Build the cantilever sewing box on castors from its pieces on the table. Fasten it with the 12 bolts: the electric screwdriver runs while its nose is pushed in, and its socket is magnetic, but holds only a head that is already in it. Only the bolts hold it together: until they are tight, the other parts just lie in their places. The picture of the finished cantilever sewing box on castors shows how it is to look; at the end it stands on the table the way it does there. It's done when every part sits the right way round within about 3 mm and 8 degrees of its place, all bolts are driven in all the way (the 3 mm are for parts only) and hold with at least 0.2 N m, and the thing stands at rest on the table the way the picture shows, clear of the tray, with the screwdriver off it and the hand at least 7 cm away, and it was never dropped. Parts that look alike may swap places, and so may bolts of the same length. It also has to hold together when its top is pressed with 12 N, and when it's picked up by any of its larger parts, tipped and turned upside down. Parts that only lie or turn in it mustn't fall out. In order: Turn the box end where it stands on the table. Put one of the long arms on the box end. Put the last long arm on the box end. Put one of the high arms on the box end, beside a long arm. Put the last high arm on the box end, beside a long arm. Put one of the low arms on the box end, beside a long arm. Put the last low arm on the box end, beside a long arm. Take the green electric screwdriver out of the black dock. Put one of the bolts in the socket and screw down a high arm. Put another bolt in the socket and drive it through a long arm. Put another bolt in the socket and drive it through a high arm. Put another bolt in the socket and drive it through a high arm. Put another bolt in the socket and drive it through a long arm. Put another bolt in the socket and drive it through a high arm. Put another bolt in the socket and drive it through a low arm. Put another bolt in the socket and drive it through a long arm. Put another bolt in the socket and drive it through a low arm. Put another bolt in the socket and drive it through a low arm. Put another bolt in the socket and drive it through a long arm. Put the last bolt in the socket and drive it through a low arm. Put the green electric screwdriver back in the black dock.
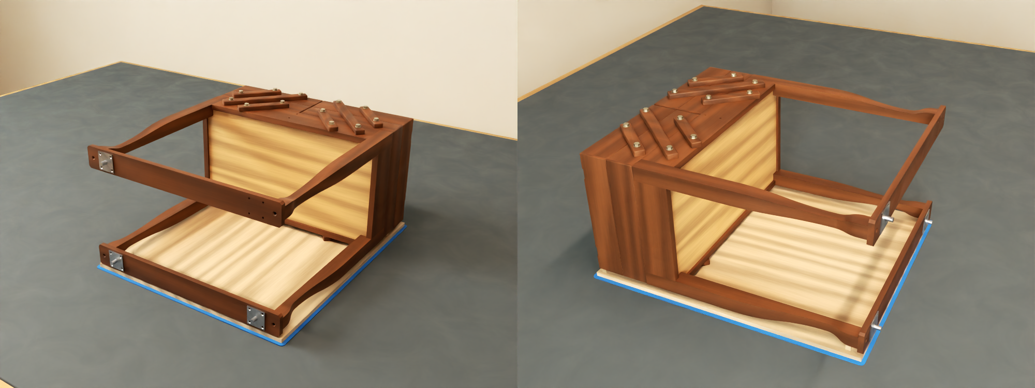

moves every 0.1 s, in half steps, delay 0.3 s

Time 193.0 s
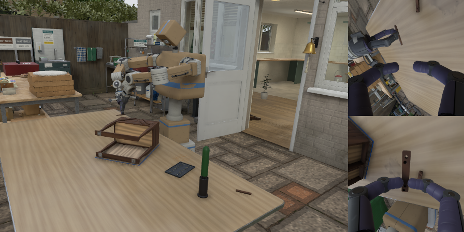C515 R410630718525583449478556580006t500488630i500510630e398546803 L414607689469571563512569429021t500519630i500482630e483544616

R513476457478490499500 L486538531
R510480469485492500500 L486530526501496498500
R506488483491496500500 L493516516
hold
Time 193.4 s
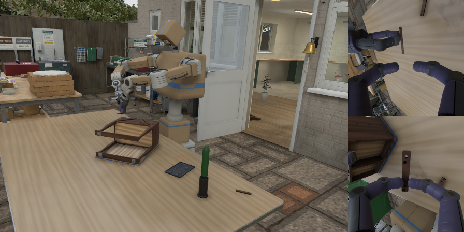C515 R413624706530573439471568567006t500488630i500510630e398548800 L412613693469571563532571437021t500519630i500482630e480550621

hold
hold
hold
hold
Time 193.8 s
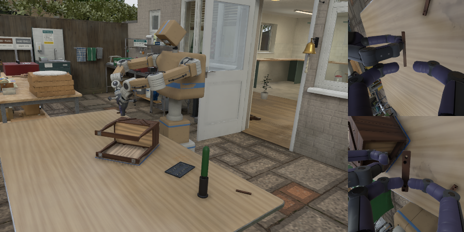C515 R414622703532570436469572563006t500488630i500510630e398549799 L410617696469571563532570437021t500519630i500482630e478551623

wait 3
L504498502
L498506510
L493514521i500501500
L489524528t500498499i500504499
L489526528t500496498i500507497
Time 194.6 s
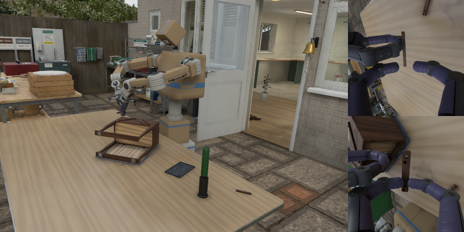C515 R414622703532570436469572563006t500488630i500510630e398549799 L410617696468571563532570437021t500519630i500482630e478552623

L494520524t500494497i500509496
L497512516t500500501i500498501
L499504506
Lt500503502
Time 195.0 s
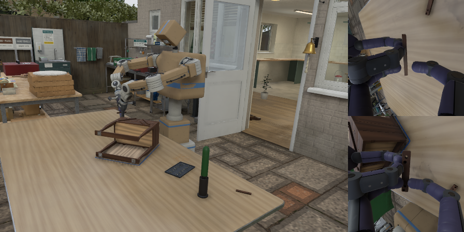C515 R414622703532570436469572563006t500488630i500510630e398549799 L408623702469571563532570437011t500515628i500488628e475555629

hold
Lt500499500i500500501
Lt500497499i500504499
Lt500494497i500508496
Lt500492496i500512494
